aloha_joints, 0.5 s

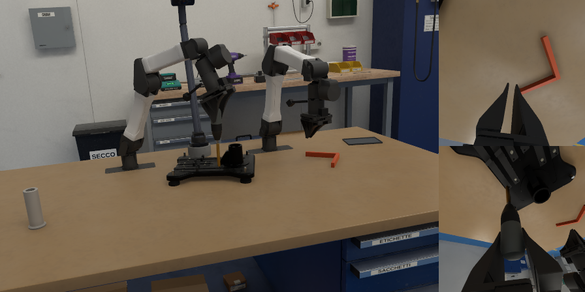R joints 47 26 48 81 90 0, 345 5 983, 28 30 -91, -73 68 0, 37. L joints -12 9 96 75 90 0, 324 358 876, 0 0 -100, -21 98 0, 12. Camera 1686 -300 1251, -94 22 -26, 24 97 -6
[-0.216, 0.160, 1.670, 1.312, 1.572, -0.003, 0.17, 0.819, 0.461, 0.842, 1.418, 1.573, -0.001, 0.50]

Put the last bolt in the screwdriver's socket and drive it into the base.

[-0.216, 0.160, 1.670, 1.312, 1.572, -0.003, 0.17, 0.821, 0.467, 0.846, 1.418, 1.573, -0.001, 0.36]
